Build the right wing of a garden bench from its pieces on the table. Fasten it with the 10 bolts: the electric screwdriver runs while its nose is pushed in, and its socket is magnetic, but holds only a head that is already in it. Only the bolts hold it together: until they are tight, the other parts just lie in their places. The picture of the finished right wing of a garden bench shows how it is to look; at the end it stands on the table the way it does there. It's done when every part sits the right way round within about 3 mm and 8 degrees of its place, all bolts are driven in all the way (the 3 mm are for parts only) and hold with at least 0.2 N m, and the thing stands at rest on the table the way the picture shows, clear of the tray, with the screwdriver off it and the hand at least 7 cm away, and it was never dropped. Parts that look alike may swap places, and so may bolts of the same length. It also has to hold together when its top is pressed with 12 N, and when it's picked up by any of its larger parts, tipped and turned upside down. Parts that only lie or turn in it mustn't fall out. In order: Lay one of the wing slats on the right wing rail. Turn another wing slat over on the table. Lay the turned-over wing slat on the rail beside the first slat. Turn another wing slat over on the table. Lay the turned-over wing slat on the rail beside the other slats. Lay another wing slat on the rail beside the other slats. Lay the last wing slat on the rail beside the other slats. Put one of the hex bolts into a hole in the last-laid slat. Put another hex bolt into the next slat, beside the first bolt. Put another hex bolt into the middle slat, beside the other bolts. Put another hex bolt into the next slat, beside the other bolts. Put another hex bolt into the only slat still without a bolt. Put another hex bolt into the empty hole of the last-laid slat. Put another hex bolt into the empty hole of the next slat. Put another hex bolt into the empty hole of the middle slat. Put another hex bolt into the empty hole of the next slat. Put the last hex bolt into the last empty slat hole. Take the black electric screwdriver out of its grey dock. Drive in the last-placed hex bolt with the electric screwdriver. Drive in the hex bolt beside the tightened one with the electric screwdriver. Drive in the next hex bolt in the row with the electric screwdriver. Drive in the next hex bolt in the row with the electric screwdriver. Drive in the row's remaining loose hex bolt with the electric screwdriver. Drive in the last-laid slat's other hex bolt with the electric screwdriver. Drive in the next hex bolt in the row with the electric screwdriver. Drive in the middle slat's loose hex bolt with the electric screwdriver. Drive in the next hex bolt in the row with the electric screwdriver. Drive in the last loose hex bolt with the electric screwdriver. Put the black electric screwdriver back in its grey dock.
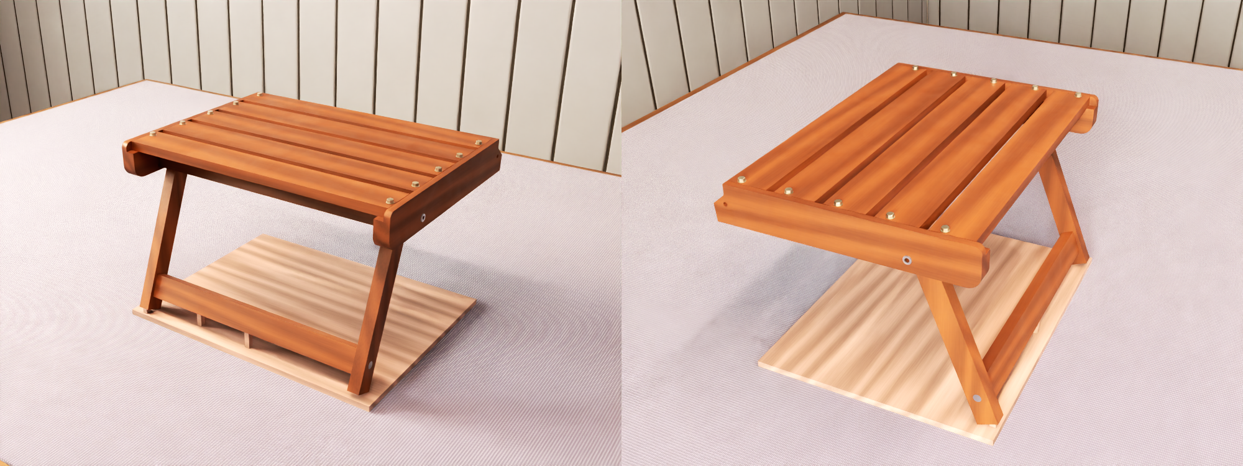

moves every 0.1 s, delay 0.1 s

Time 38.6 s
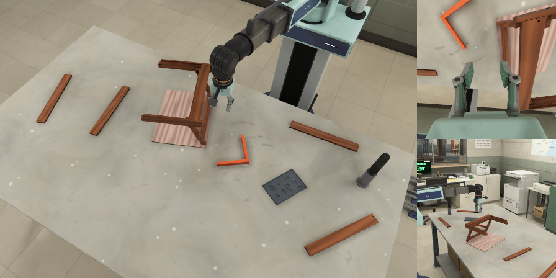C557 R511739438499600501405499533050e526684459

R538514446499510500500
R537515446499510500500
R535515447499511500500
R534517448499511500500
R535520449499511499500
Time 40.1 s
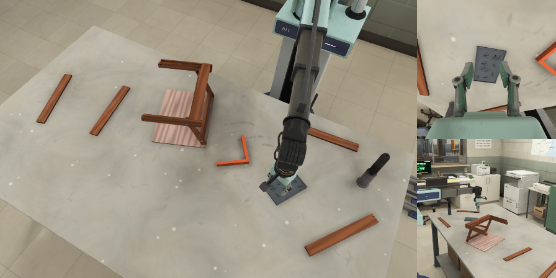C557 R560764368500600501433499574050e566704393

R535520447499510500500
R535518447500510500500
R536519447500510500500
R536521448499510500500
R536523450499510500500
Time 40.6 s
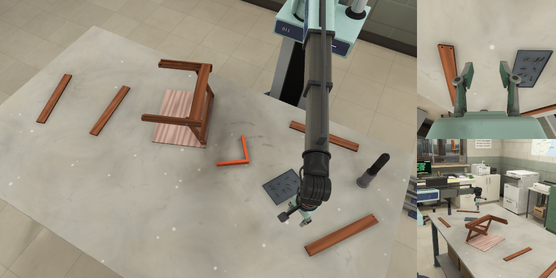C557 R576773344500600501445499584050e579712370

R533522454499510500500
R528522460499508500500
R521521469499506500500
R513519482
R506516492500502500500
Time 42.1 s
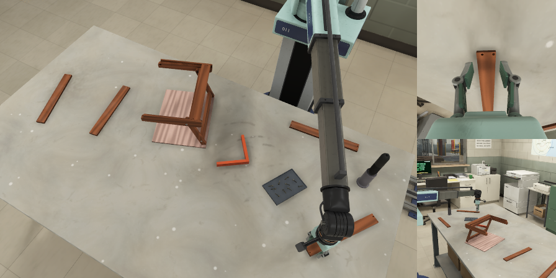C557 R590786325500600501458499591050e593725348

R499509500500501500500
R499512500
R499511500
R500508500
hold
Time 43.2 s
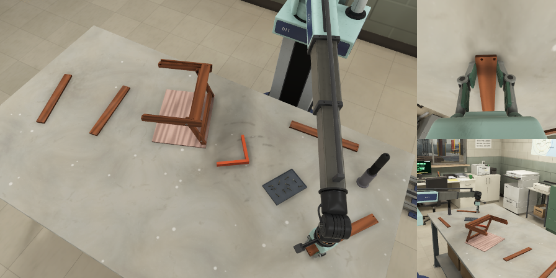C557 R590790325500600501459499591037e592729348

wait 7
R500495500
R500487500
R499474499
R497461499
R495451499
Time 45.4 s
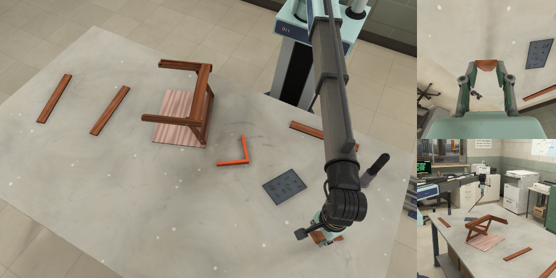C557 R577736319500600500458500591037e581681342

R472468489
R477477491
R483485493
R490491495
hold
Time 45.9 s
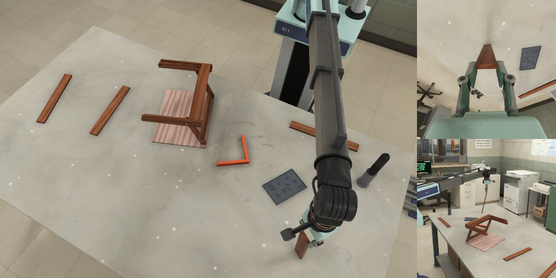C557 R565722314500600500458500591037e571668338

hold
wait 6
R501501503
R503502506
R514503511
R528502515
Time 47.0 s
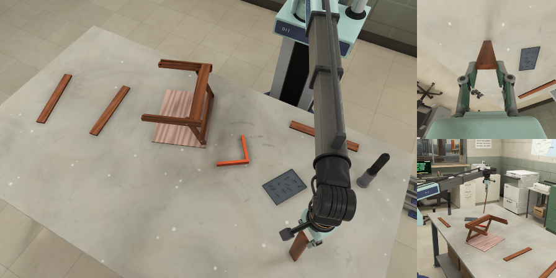C557 R565722314500600500458500591037e570668338

R543505519
R552509523
R556514524
R557518524
R554522523500500499500
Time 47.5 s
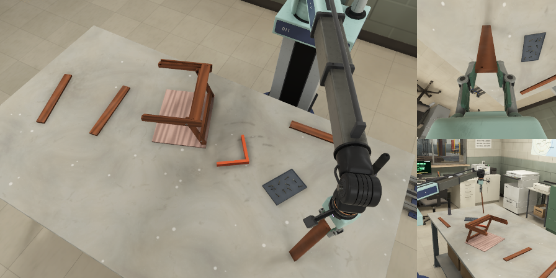C557 R583724323500600500458500591037e586670347

R552527523
R549532523
R548535522
R546538521
R544541519
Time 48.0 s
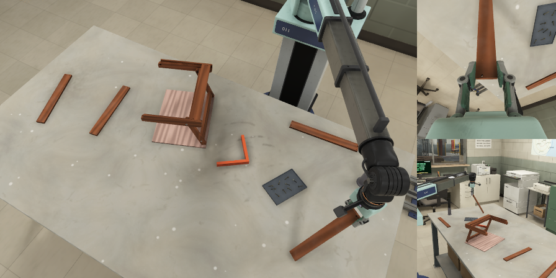C557 R607735334500600500458500591037e607680358

R540545517
R536547515
R531550514
R529552514
R526555512
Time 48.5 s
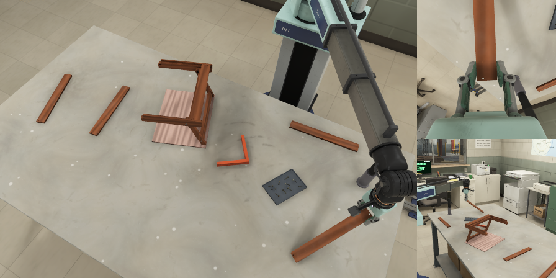C557 R624756342500600501458500591037e623698365

R523557509
R518555506500499500500
R511549505
R506539504
R503530503
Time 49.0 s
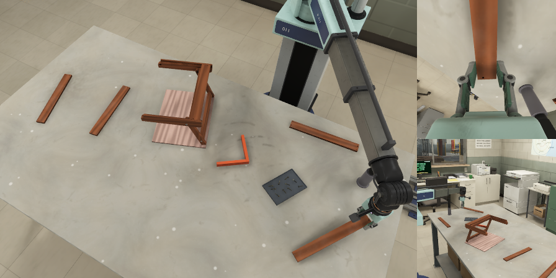C557 R633780346500600501458499591037e631720369

R501521501
R500515501500500500513
R499509500
hold
hold
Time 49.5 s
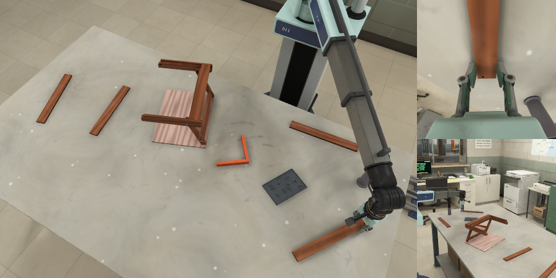C557 R634790346500600501458499591039e632729370

hold
R496500498
R490499495
R480498491
R470496487
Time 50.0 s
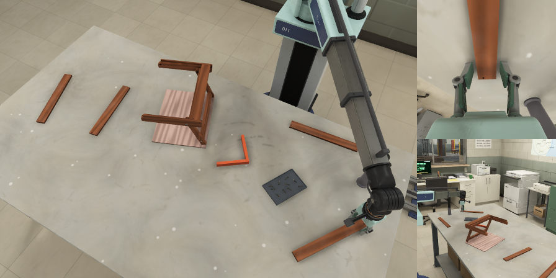C557 R633790346500600501458499591050e631729369

R462496483
R458495480
R460496481
R465496484
R473498488
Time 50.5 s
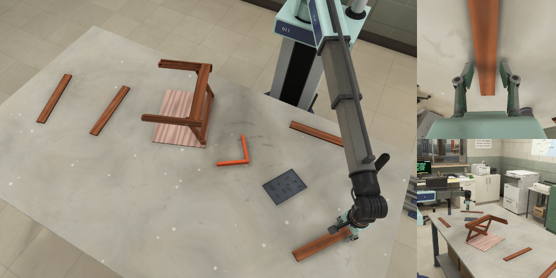C557 R617789338500600501458500591050e616727362

R482499492
R489500495
hold
hold
hold
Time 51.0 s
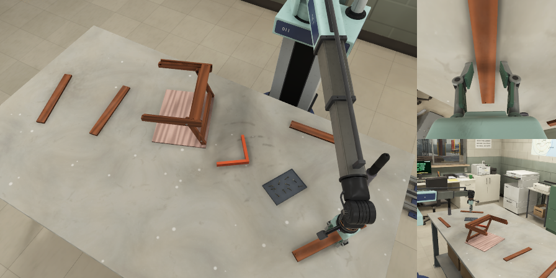C557 R609788334500600501458500591050e609727358

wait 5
R498501499
R495502497
R494504496
R495506497
hold
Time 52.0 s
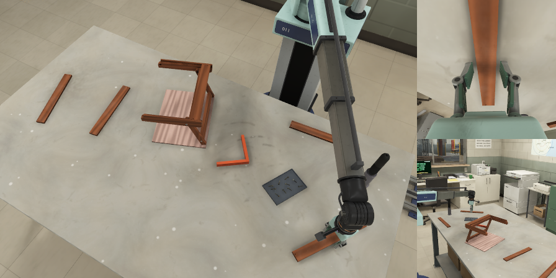C557 R607789333500600500458500591050e608728357

R499503500
R500501500500500500475
hold
hold
hold
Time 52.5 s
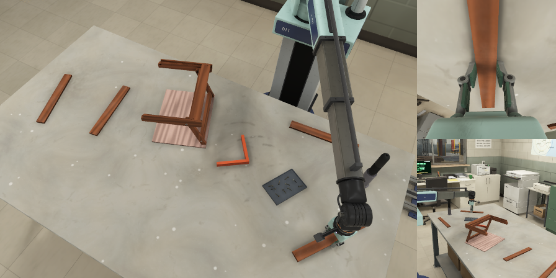C557 R607790333500600501458499591036e608729357

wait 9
R500498500
R500492500
R500484500
R500477501
R500474501
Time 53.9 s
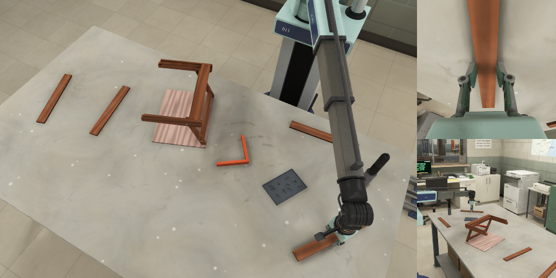C557 R607788333500600501458500591036e608727357

R500477501
R500483500
R500491500
hold
hold
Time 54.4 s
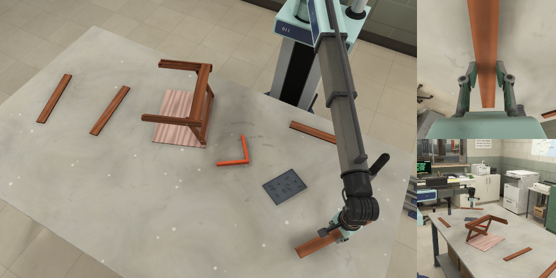C557 R607779334500600500458500591036e608719357

hold
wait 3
B500494500
B500483500
B500471500
B500461500
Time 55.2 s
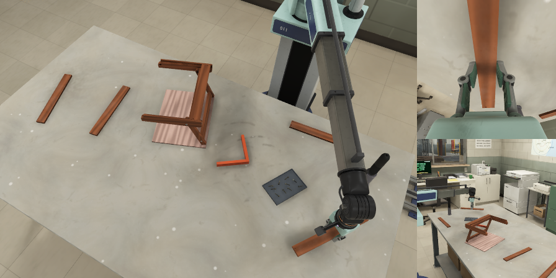C557 R603779336500600501458499591036e605719359

B500452500
B501444500
B501438500
B500436500
B500436500
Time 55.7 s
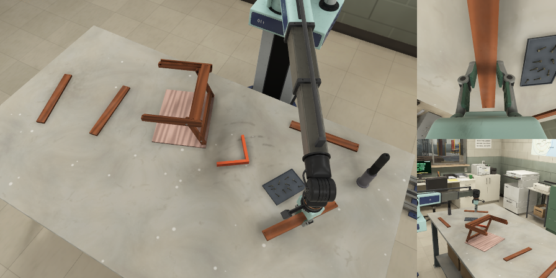C557 R577779350500600501458499591036e581719372

B500437500
B500440500
B501446500
B501454500
B500464500
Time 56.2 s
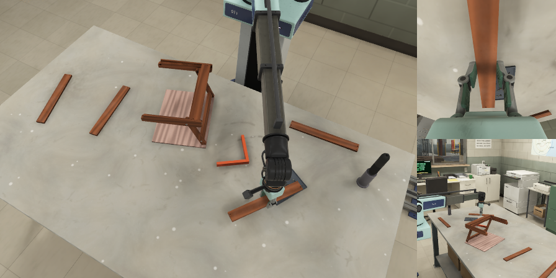C557 R548778365500600500458500591036e552719388

B500475500
B500486500
hold
hold
hold
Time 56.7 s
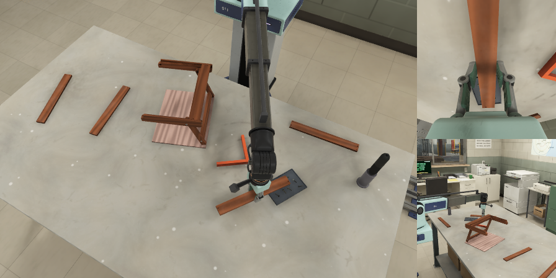C557 R540778370500600500458500591036e541719394

hold
hold
hold
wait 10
R499494502
R497486504500499500500
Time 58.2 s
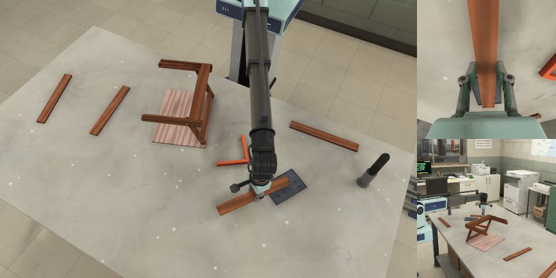C557 R540779370500600501458500591036e541719394

R493476512500496499500
R487469523500493499500
R481466533499490499500
R476465540499489499500
R473466543499488499500
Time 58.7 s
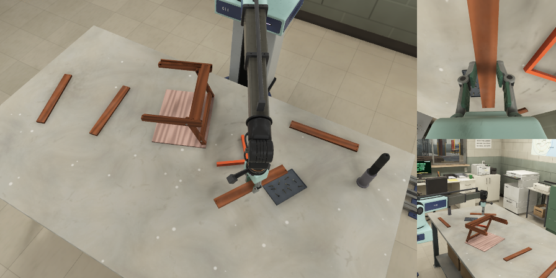C557 R536768377501600500451501587036e537709401

R472468544499487499500
R471469545499486499500
R472468545499486498500
R472469545499486498500
R473470545499486499500
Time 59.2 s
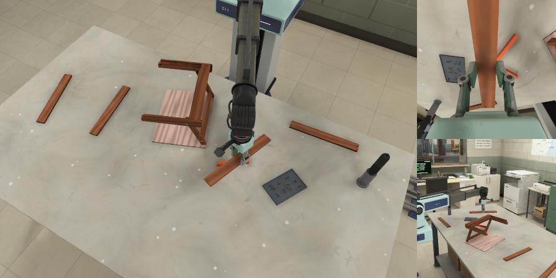C557 R524753397503600498434504575036e525696422

R471472547499486499500
R470474548499486499500
R468476549499486499500
R468478549499486499500
R468480550499486498500
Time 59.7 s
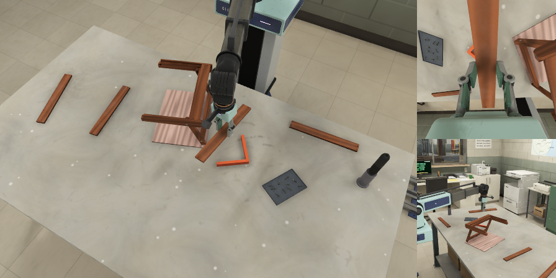C557 R510741418506600496419507559036e513685444

R468482551499486498500
R468486551499486498500
R468489550499485498500
R468493550499485498500
R467496551499486498500
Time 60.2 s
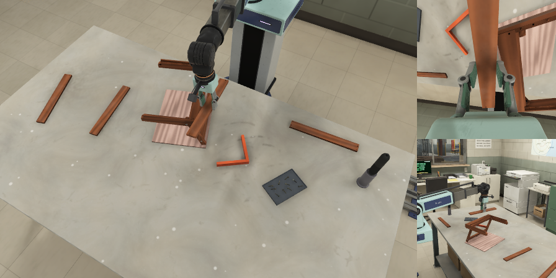C557 R496733440510599495408511539036e499679466

R468500551499486498500
R469504550499487498500
R473509542499489498500
R479514533499491499500
R486515521
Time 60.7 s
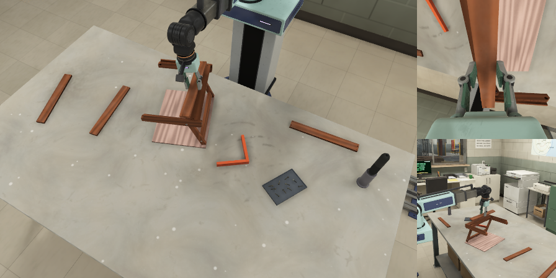C557 R482734463515599495403515518036e486680487

R493515511500497500500
R497510504
hold
hold
hold
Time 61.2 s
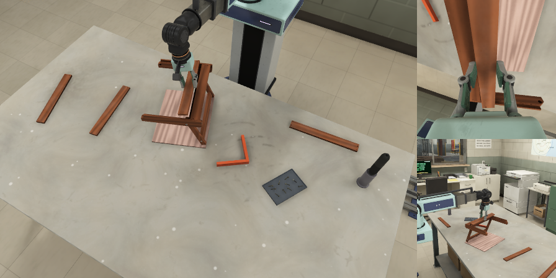C557 R478739468515599495402516513036e482685492

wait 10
R500502500
R501506499
R501508499
R501506500
R500503502
R500501503
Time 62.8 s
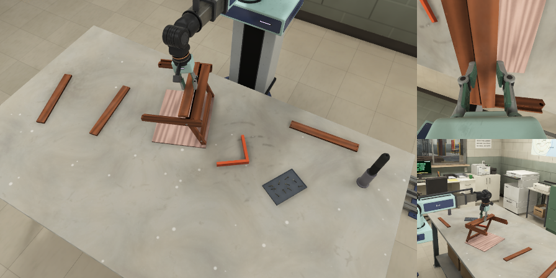C557 R478741468515599495402516513036e483687492

hold
R500502502501500500500
R500503502502500500500
R500504501
R500504501502500500500
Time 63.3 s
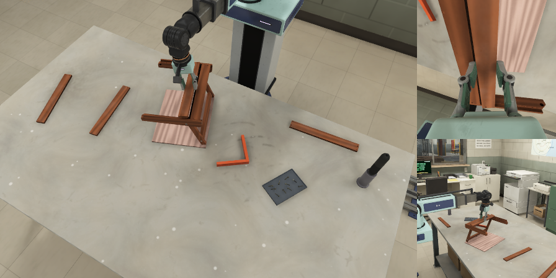C557 R478742468515599496402516513036e482687492

R501504501
R501503501
R501502501
hold
hold
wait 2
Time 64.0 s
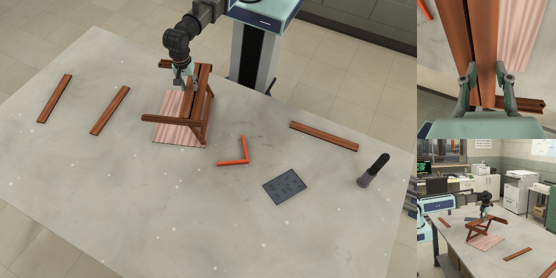C557 R478744468515599498402515513036e482688490

hold
hold
hold
hold
R501500501500500500514
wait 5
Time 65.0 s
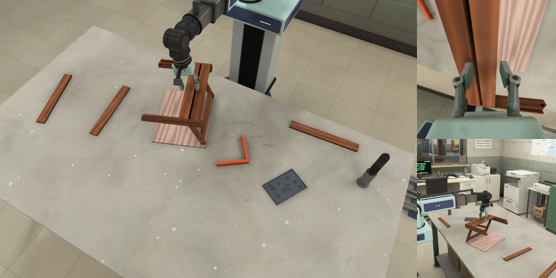C557 R478744468515599498402515513050e483688490

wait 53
R500494500
R500486500
R508479500499497500500
R520476499499494501500
R537481496499489502500
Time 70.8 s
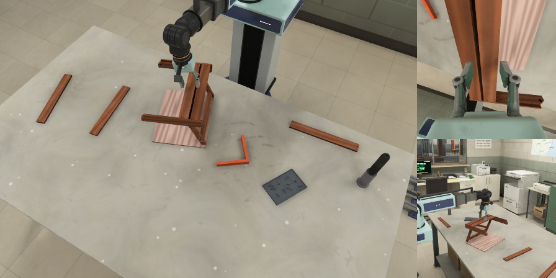C557 R480738468515599498402515511050e483685490

R551489494498484503500
R559499493498481503500
R562504494498480503500
R562509494498481503500
R563513494498481503500
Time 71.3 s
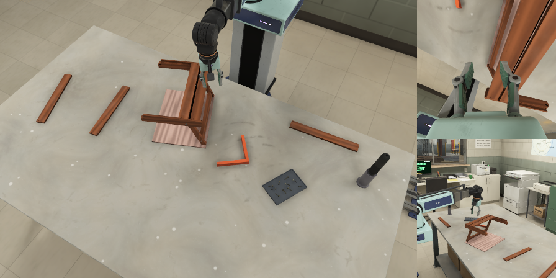C557 R504735466511599499402510485050e504681490

R562517494498481502500
R561521493498481502500
R559523494499481502500
R557524495499482502500
R555526495499482501500
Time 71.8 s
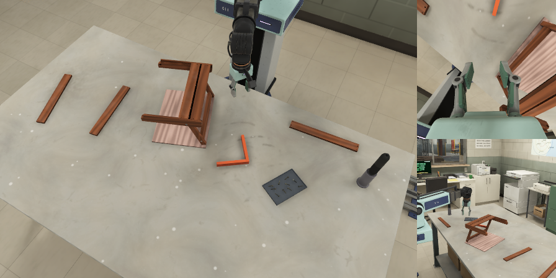C557 R532744463506600499410505457050e529688488

R554529495499482501500
R554531495500482501500
R555532495500482501500
R555532495499482501500
R556533496499482501500
